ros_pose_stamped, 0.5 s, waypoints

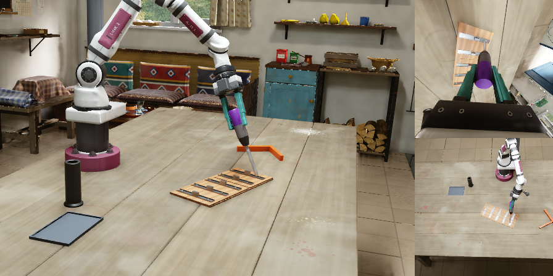R 450 53 928, 37 -30 -88, 90 -12 42, 33. Camera 752 -1339 1242, -26 93 -25, 96 28 4
pose: {position: {x: 0.4501, y: 0.0531, z: 0.9275}, orientation: {x: 0.748, y: 0.617, z: 0.049, w: 0.239}}
gripper: {position: 0.0334}

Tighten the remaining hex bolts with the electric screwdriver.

pose: {position: {x: 0.4407, y: 0.0643, z: 0.9525}, orientation: {x: 0.911, y: 0.395, z: -0.014, w: 0.115}}
gripper: {position: 0.0237}
